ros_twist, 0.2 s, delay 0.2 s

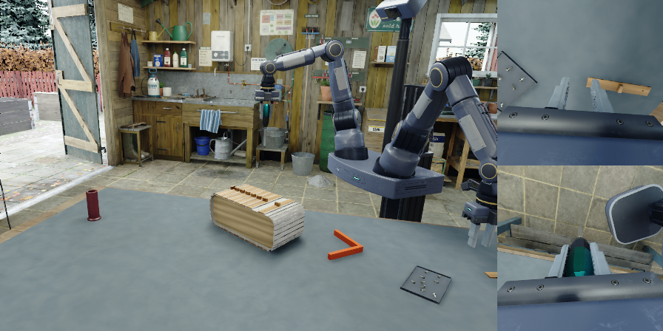R 453 -301 337, 1 0 -100, -96 28 -1, 31. L 159 605 91, 0 -2 -100, -97 26 0, 34. Base. Camera 1131 1214 567, -35 -89 -28, -93 36 3

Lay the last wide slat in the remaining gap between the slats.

right_twist: {linear: {x: 0.000, y: 0.002, z: 0.000}, angular: {x: 0.00, y: 0.00, z: 0.00}}
right_gripper: {position: 0.000}
left_twist: {linear: {x: -0.142, y: 0.109, z: -0.060}, angular: {x: 0.01, y: -0.05, z: -0.13}}
left_gripper: {position: 0.034}
cmd_vel: {linear: {x: 0.000, y: 0.000}, angular: {z: 0.00}}
